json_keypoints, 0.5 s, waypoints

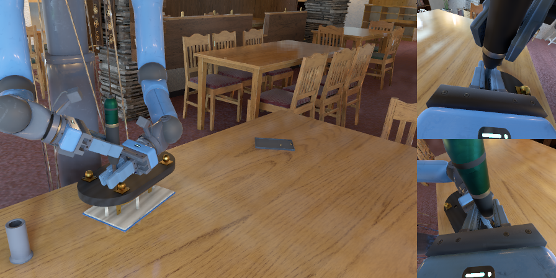R 525 -106 216, 12 87 -48, 99 -15 -1, 30. L 531 -125 140, 31 -91 -29, -95 -32 2, 14. Base. Camera 1291 -403 573, -74 55 -38, 58 81 3
{"right": {"points": [510.7, -210.7, 273.6, 500.5, -102.7, 216.6, 550.0, -109.9, 216.0]}, "left": {"points": [494.0, -16.1, 174.3, 514.6, -130.6, 140.4, 546.6, -119.7, 139.8]}, "base": [0.0, 0.0, 0.000]}

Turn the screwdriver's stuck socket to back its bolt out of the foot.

{"right": {"points": [515.3, -213.8, 272.3, 517.9, -106.8, 217.2, 537.7, -109.6, 216.4]}, "left": {"points": [491.8, -18.9, 176.7, 524.1, -129.0, 140.2, 542.6, -121.5, 139.4]}, "base": [0.0, -0.1, 0.000]}
